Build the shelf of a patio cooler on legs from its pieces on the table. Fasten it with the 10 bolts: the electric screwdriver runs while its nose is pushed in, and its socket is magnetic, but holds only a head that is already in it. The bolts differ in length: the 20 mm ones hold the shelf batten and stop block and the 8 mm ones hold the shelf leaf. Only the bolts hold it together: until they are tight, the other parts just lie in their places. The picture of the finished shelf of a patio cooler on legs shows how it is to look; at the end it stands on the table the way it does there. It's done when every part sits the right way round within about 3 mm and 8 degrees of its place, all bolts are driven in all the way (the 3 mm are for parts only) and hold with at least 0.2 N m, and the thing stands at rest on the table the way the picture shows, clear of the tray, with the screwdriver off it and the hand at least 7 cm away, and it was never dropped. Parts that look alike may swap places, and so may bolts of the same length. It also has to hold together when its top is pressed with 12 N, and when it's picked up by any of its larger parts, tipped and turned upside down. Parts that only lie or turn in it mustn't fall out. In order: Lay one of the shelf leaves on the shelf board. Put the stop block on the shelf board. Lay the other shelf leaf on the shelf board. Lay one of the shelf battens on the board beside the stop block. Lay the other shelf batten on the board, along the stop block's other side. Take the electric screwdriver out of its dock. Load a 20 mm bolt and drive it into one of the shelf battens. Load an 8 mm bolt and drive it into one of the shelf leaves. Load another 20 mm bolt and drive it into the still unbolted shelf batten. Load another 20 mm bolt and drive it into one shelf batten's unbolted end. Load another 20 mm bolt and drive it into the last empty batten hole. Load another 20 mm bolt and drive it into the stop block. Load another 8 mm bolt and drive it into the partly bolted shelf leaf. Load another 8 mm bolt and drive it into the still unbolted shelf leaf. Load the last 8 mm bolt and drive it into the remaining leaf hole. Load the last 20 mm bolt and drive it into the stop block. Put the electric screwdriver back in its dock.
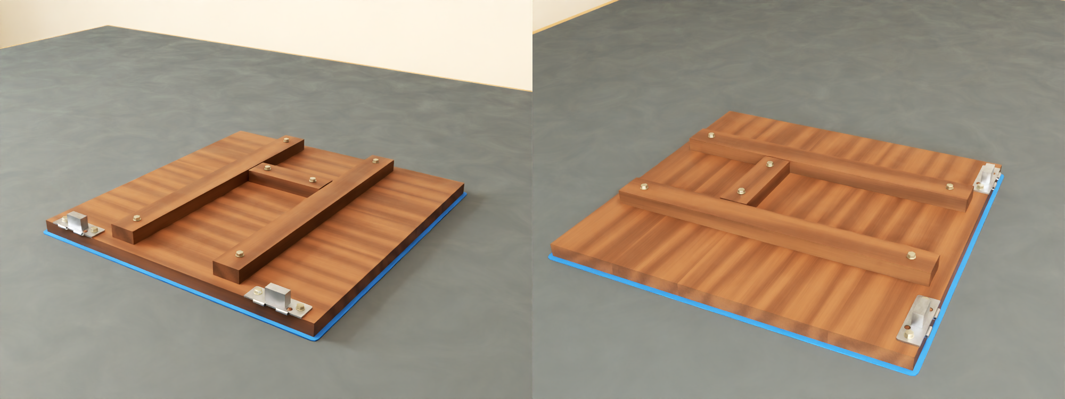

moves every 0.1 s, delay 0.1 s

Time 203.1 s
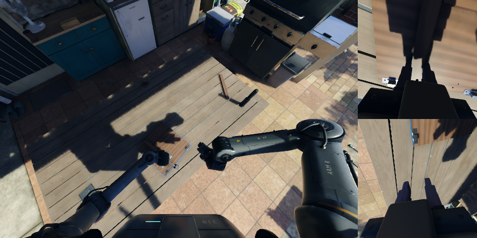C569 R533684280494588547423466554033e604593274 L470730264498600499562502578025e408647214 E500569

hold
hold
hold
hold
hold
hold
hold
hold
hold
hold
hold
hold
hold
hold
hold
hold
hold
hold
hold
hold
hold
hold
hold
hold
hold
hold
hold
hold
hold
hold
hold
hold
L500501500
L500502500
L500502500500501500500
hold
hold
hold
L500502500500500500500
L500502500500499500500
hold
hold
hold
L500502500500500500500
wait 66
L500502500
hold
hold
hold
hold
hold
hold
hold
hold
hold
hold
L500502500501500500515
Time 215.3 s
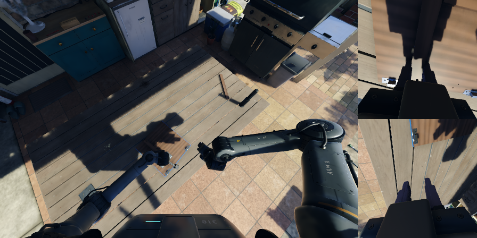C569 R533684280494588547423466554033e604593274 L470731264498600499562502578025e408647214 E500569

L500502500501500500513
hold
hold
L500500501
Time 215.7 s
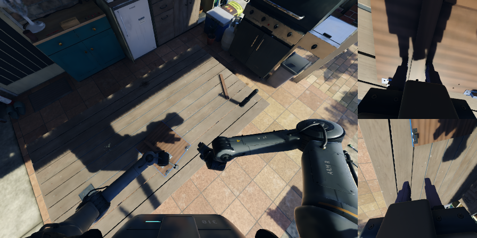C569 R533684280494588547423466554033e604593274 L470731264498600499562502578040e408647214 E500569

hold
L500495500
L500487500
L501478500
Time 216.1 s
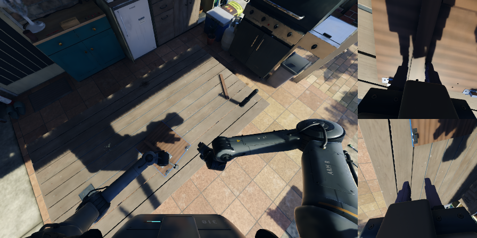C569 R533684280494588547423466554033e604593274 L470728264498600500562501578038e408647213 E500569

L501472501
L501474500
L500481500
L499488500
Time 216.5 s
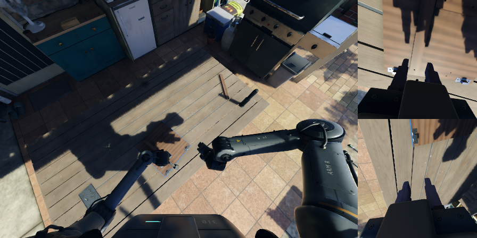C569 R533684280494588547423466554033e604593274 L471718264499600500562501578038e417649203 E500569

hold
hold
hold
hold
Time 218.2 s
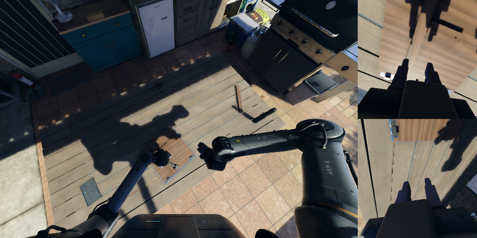C568 R532681286491588546420466549033e601590290 L470713267498600500558501582038e422646202 E500569

B546492570
B544492567
B540493560
B533494550
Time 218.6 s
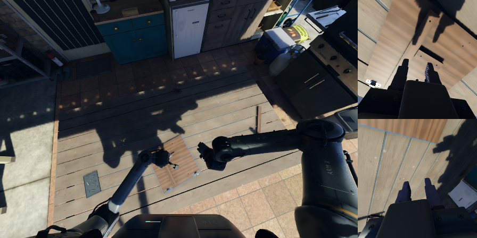C568 R534683286491588546419466549033e604592289 L473715266498600500557501582038e425648201 E500569

B525495538
B516497525
B506499511
hold
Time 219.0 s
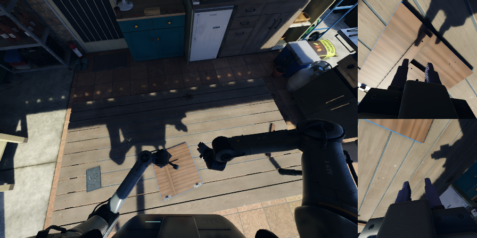C569 R535684276493588547421466552033e606594272 L472717259498600500560501580038e422650195 E500569

hold
hold
hold
hold
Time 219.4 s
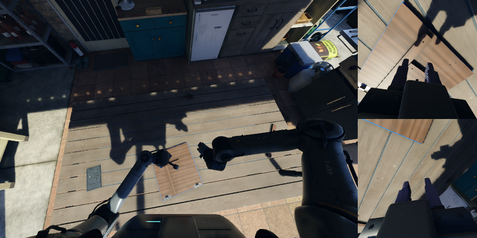C569 R536684275493588547422466553033e607594270 L473717258498600500561501579038e422649195 E500569

hold
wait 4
R500499500 L500499500
Re499504502 Le509506493
Re497507504 Le517512487
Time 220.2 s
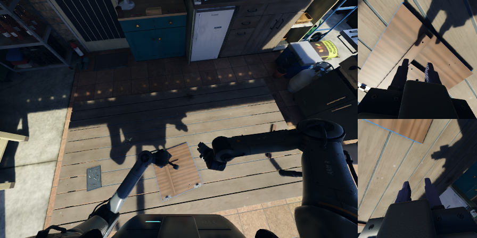C569 R535684275493588547422466553033e606594270 L473716258498600500561501579038e423650194 E500569

Re496509505 Le523516484
Re494510507 Le526516483
Re493510508 Le528516483
Re493508508 Le527515485
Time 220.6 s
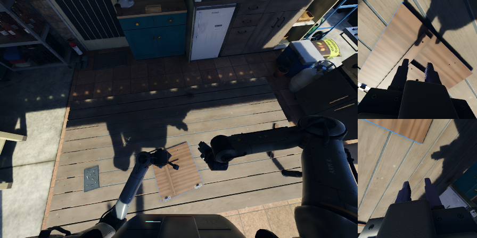C569 R537679277494588547422466553033e606593274 L474711260499600500562501579038e435652189 E500569

Re493507508 Le524513488
Le519511491
R500501500 L500501500e512508495
hold
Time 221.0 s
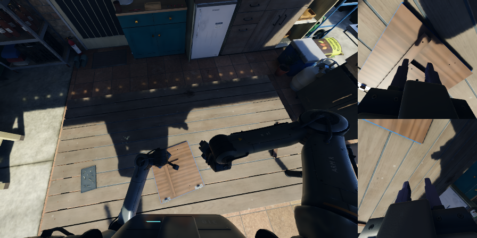C569 R539671278494588547422466553033e606587278 L476703262499600500562501579038e446648186 E500569

hold
hold
hold
hold
hold
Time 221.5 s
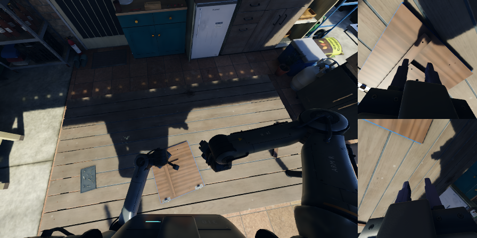C569 R539670278494588547422466553033e606586278 L476702262498600500562501579038e446648186 E500569

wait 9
R500500500500500500511
R507502500499505500500e499495502
R517504500498512500500e498488505
R529506500497519500500e500480505
R538508500496526500500e503473503 Le499500500
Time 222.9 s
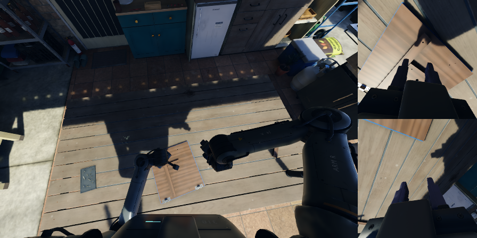C569 R544671278499589545430467563044e606581280 L476702262498600500562501579038e447648186 E500569

R543509500495530500500e513478495
R545510500495532501500 Le497499501
R546511499495532502500
R546510498495532502500e533496474
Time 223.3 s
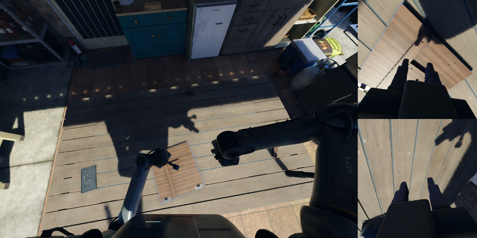C568 R562676277517592535466472590044e616577273 L476703262498600500562501579038e446649186 E500569

R545508499496532503500 Le501499500
R544510500497532503500
R545511498497532504500
R545512498497532504500
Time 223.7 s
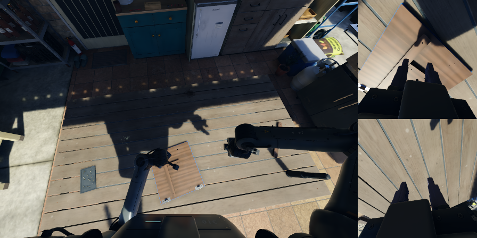C568 R581679276526595518515477596044e630574259 L476702261498600500562501579038e446648186 E500569

R544512498498532504500
R542511499499532505500
R542510500499532505500
R542510500500532505500
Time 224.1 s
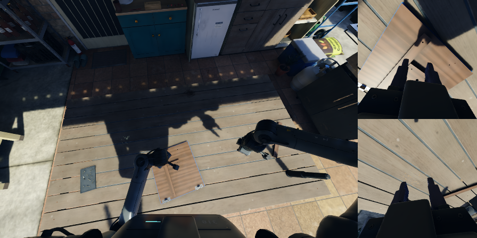C569 R599684276524597503561483578044e639574244 L476702262498600500562501579038e446647186 E500569

R541510500501532505500
R541509500501532505500
R542509501502532505500
R543509502503532504500
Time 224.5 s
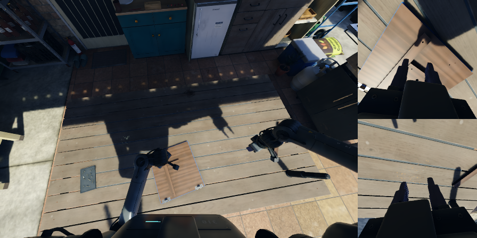C569 R616688277515599493592489539044e643574233 L476702262498600500562501579038e446647186 E500569

R543509502503532504500
R542509502503532504500
R540509502503531503500
R538509501504528502500
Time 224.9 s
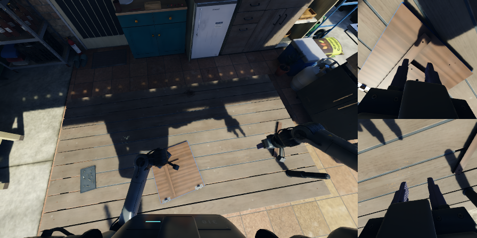C569 R635692279505600493599494490044e645574227 L476701262498600500562501579038e446647186 E500569

R530507502504522502500
R522505502503516501500
R512503502501509500500
hold
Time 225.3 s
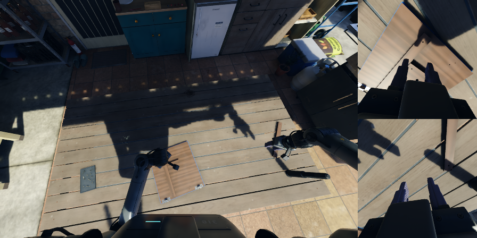C569 R647695281501600496592498460044e645575226 L476701262498600500562501579038e446647186 E500569

R500500500
hold
hold
hold
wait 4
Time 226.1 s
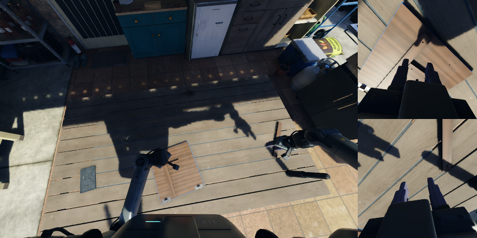C569 R647695281501600496591497459044e645575226 L476702262498600500562501579038e446647186 E500569

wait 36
R500500500500500500504
R505503500
R513508499e499500506
R523515498 Le500500500
R531520498501501500500
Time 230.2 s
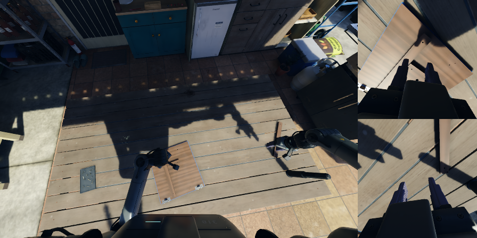C569 R651699275501600496591497459048e642576224 L475702258498600500562501578038e444648182 E500569

R535525496
R537526497500501500500
R533526499
R524528500
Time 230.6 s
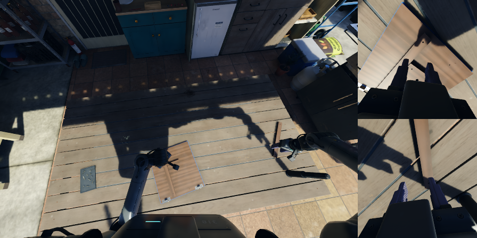C569 R668710279500600496591498458048e640584238 L477702262498600500562501579038e446647186 E500569

R513526500
R505521500
R502512501
R501505500
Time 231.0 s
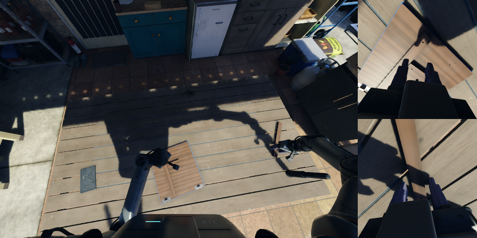C569 R672719279501600496591498458048e635594243 L476701262498600500562501579038e446647186 E500569

hold
R500500500500500500460
R500500500500500500460
R500500500500500500460
hold
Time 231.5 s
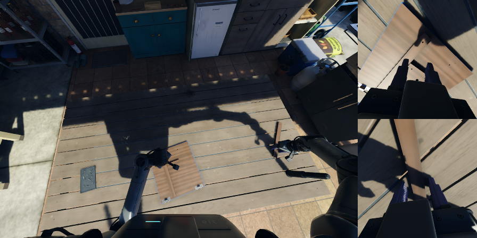C569 R672719279501600496591498458047e635594243 L476702262498600500562501579038e446647186 E500569

hold
R500500500500500500468
hold
hold
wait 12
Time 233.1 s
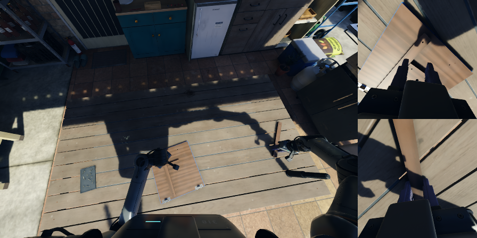C569 R672719279501600496591498458025e635594243 L476702262498600500562501579038e446647186 E500569

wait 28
R500496500 L496500503500502501506
R500486499 L488499509499508503500
R498474500500500501500 L479498515498515506500
R494464502500500505500 L472497521498522509500e500503515
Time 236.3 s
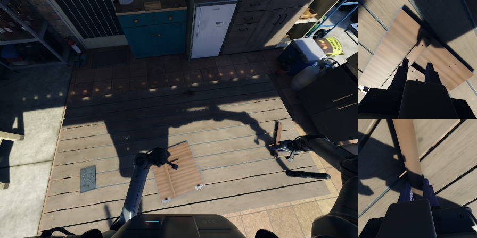C569 R672715279501600496591498458025e638588240 L473701264495600499568504573044e449648189 E500569

R483462505499499511500 L467496524499526510500
R467465510498499519500 L465497526500528512500e476506521
R456469512497498525500 L468497526501530512500
R451474510497498527500 L470496525503530512500e458502521
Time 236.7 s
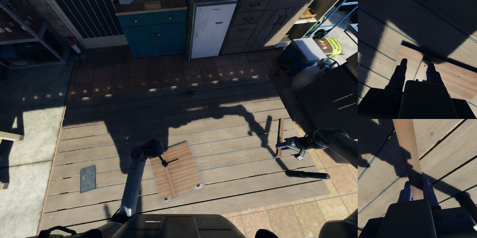C569 R664701281485599495590512459025e641581238 L461700274481598502588516546044e444650195 E500569

R449478507497498526500 L475495524504530511500e449498522
R446480504496498525500 L478495524505530511500
R447481502496499524500 L484495524507529510500e436487533
R449482499497499522500 L489496522507528508500
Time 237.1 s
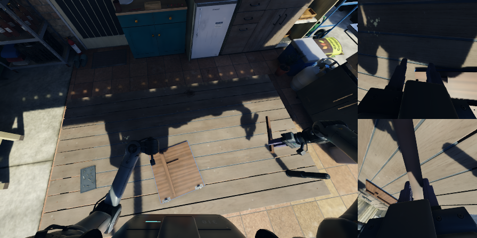C569 R640688284446583488579546460025e638582244 L450697287468592522594533499044e416647210 E500569

R452484496497499520500 L491497517507525507500
R462488496498499516500 L496497513506520505500
R472492498499499512500 L498498510505516503500
R476494497498499509500 L501498508504514502500e464453551
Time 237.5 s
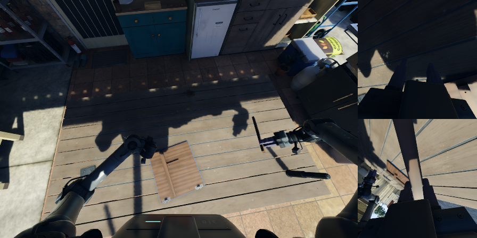C569 R620683278426566485565564459025e635584240 L446696291470585543584545470044e390632231 E500569

R476494498498499508500 L500498507504513502500
R476495497499500508500 L502498505504513501500e481455542
R479495497499500508500e502500496 L502498505504512501500
R479495496499499508500 L504499504503512501500e496458536
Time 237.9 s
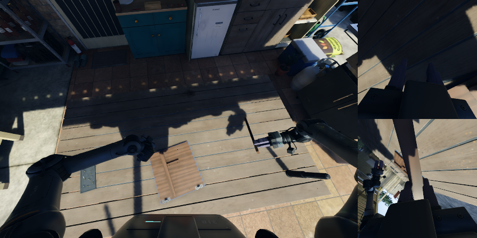C569 R612680282419555483557571458025e637584244 L448695297477581554576550458044e383611253 E500569

R478494497499499508500 L504498505504513501500e502457536
R477495496499500508500 L505498504504514501500
R478495496499500508500 L504498503505514501500e518460539
R478495496499500508500 L505498504505514501500
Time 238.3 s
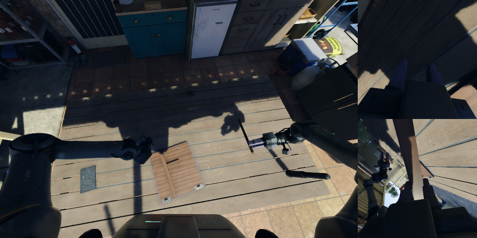C568 R602677280413545481548576457025e637585243 L450693299487577563565555447044e387593270 E500569

R480497497499500506500 L505499503504512501500e519480522
R484497498499500505500 L504499502503509500500e497504495
R486498498499499504500 L502499500503507500500e487515484
R484498497499499505500 L502499502504508500500e491515487
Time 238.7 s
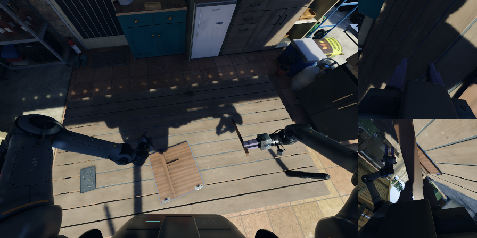C568 R595676279409536480542580456025e637587243 L452693300497573569555558440044e389591272 E500569

R480496497499500507500 L507498504505512500500e494514489
R473495494499500509500 L512497504507517499500e495513490
R462495490498499511500 L517496503510523498500e493512489
R453494488498499514500 L523495502512528497500e489511484
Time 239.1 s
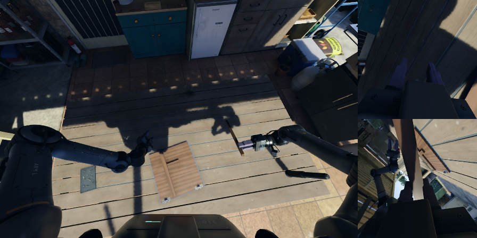C568 R586674278406527478534583455025e637590241 L456692301510568573544563436044e387595268 E500569

R450494487497499515500 L528494500512530496500e486509481
R452495487497500514500 L532494497511530495500e486507481
R453495488498500514500 L536494495510531493500e489507484
R454495488498499514500 L539494493509531492500e494508488
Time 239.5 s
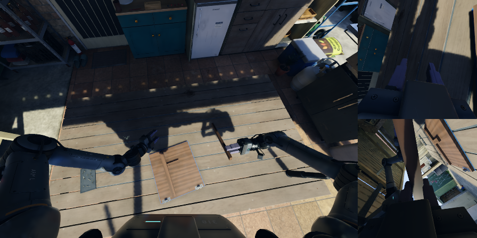C569 R563671271403503476515586452025e634601237 L470689300550552570516573434044e381600260 E500569

R452496487497499513500 L542495490508530491500e499510492
R452497486497499512500 L544495487506530490500e505512496
R457498486498500511500 L547495485505530490500e511515501
R462498488498500510500 L548497488504527490500
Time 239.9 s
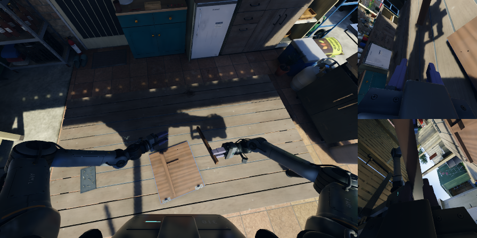C569 R542670266405483474499586448025e628613235 L488686295583535544498580440044e383605258 E500569

R473499491498500507500 L547501493502519493500
R483499495499500504500 L543504499500512496500
R493499498 L531506501
L519505502500501499500
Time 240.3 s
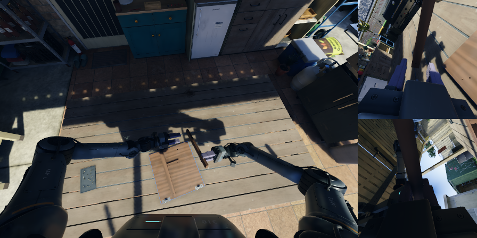C569 R532670263407474475491584447025e624618234 L505686292594526523491583444044e393610264 E500569

L508503501500500500500
L502501501
R500500501
L500500500
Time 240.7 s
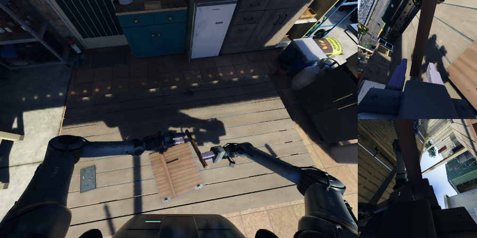C569 R532669262407474475491584447025e624618234 L510688293594525522491583444044e396613265 E500569

hold
hold
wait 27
L503501501
L510504503
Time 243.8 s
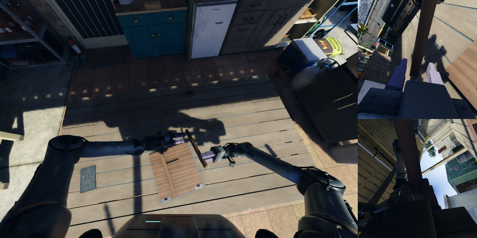C569 R532669262407474475491584447025e624618234 L510688293594526522491583444044e397613265 E500569

L516506505
L517507505
L515506504
L512503504
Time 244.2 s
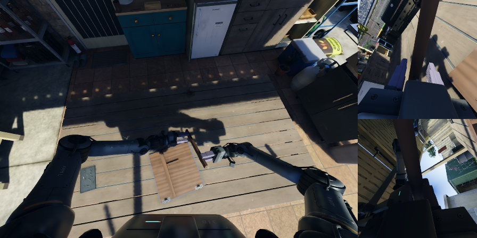C569 R532669262407474475491584447025e624618234 L517691295594525522491582444044e403616266 E500569

L508501504
hold
L500501500
L499501499500500500460
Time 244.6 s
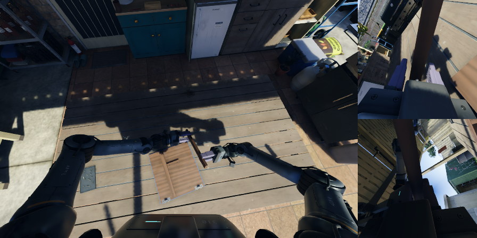C569 R532669262407474475491584447025e624618234 L519691296594525522491583444044e405617266 E500569

L500500500500500500460
L500500500500500500460
hold
L500500500500500500464
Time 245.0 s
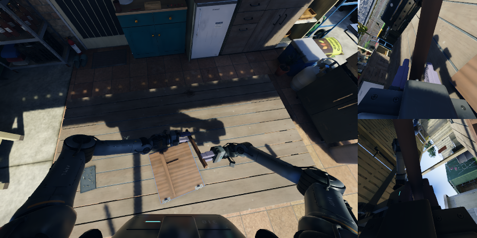C569 R532669262407474475491584447025e624618234 L519691296594525522491583444026e405617266 E500569

hold
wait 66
R500500500500500501520
hold
hold
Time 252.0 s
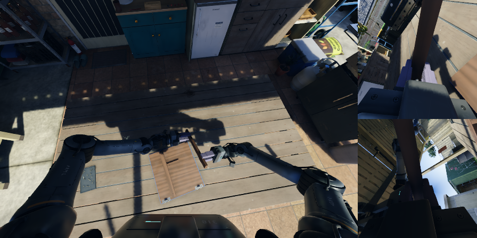C569 R532670262407474475491584446025e624618234 L519691296594526522491582444025e405617266 E500569

hold
hold
hold
hold
R507502501 L498498497500501501500
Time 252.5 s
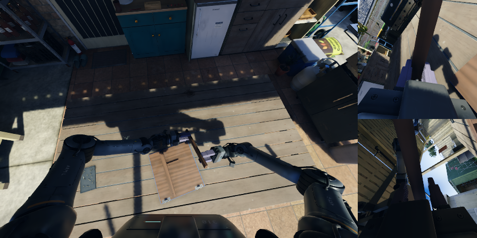C569 R532669262407473475490584447045e623619235 L519691296594525522491583444025e405617266 E500569

R517505504500500499521 L495495492499501504500
R528499503501500496500 L503497485497503510500
R536487498502501491500 L518504477496506519500e511478523
R543479494503502487500 L526509472496508526500
